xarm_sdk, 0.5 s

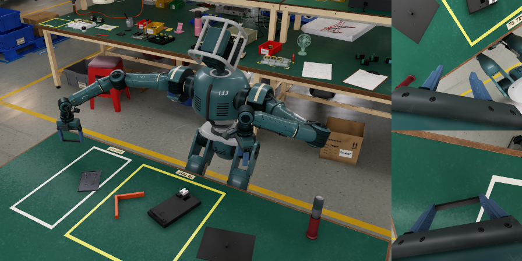R 362 -709 61, 0 -1 -100, -38 92 -1, 98. L 319 252 246, 0 0 -100, -77 -64 0, 60. Base. Camera 1548 728 1202, -74 -42 -53, -49 87 -1
right.set_servo_cartesian([361.8, -709.2, 61.3, -179.6, 0.0, -157.6])
right.set_gripper_position(756)
left.set_servo_cartesian([319.4, 252.4, 245.9, 179.9, -0.1, -49.9])
left.set_gripper_position(466)
base.move(0.0, 0.0, 0.0)

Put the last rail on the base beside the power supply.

right.set_servo_cartesian([361.7, -710.6, 59.8, -179.8, 0.0, -157.6])
right.set_gripper_position(680)
left.set_servo_cartesian([319.2, 250.5, 246.7, 180.0, 0.0, -50.0])
base.move(0.0, -42.8, 0.1)
